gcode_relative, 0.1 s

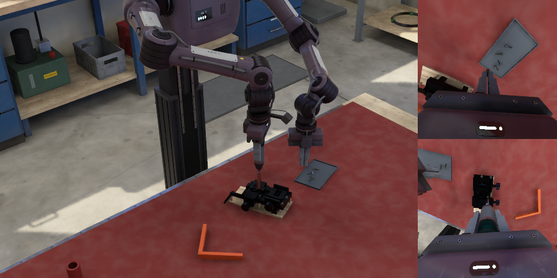R 503 -109 218, 0 1 -100, 58 -82 -1, 34. L 492 97 81, 7 -8 -99, 62 78 -2, 3. Base. Camera 1619 -1061 1263, -68 47 -56, 59 80 -5

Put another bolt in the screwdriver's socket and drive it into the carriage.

T1 G91 G1 X-0.4 Y0.2 Z0.2 A0.0 B0.0 C0.0 S0.0
T2 G91 G1 X-1.5 Y-0.5 Z16.8 A-2.9 B-0.4 C5.7 S0.0
